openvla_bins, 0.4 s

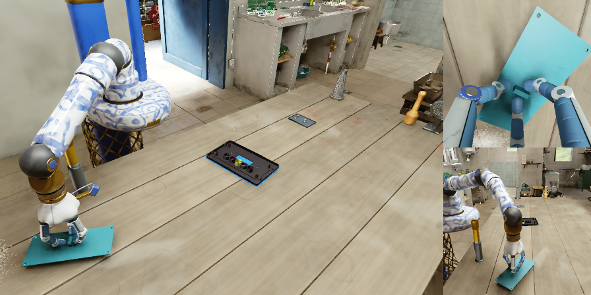R -400 237 759, -4 83 56, 20 56 -81, 24, tips 0 -20 147, 17 10 147, -17 10 147. Base. Camera 679, 4 -82 -57

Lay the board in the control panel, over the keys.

128 128 128 128 128 128 24 128 133 128 124 126 127 132 126 128 128 128 128
